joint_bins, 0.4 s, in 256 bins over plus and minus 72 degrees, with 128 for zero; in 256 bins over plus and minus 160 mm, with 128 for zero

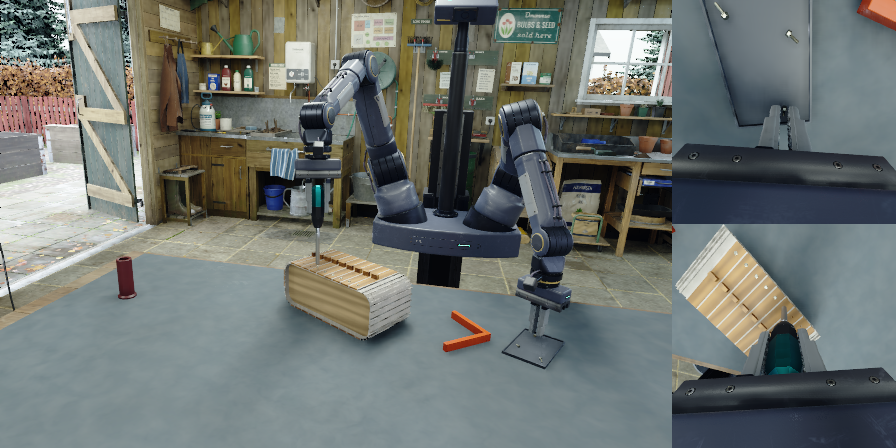R joints -11 22 -27 89 -4 59 -34, 503 -325 280, 15 6 -99, 36 -93 0, 31. L joints -22 63 -42 93 30 35 116, 500 226 24, -1 0 -100, -62 -79 1, 8. Torso joints 532. Base. Camera 1608 -47 567, -94 -20 -28, -21 98 3

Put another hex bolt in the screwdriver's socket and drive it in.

128 128 128 128 128 127 128 0 129 129 129 128 128 126 127 1 128 128 128 128
